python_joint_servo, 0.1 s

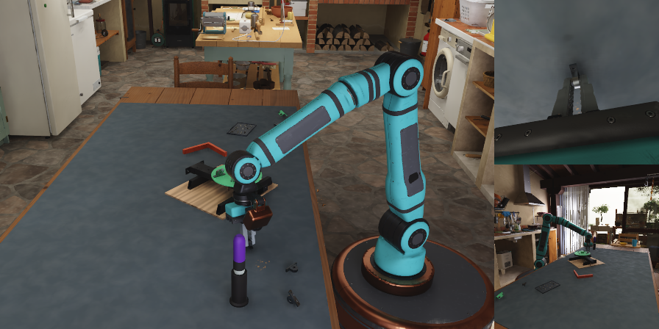R joints -29 8 109 11 64 -99, 598 342 27, -9 15 -98, -84 -54 0, 12. Base. Camera 526 1553 846, 6 -90 -43, -100 -7 1
arm.servo_j([-0.505, 0.141, 1.907, 0.196, 1.112, -1.727])
arm.gripper.move(0.012)
base.move(0.000, 0.000, 0.000)

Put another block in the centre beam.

arm.servo_j([-0.465, 0.113, 1.884, 0.189, 1.172, -1.763])
arm.gripper.move(0.007)
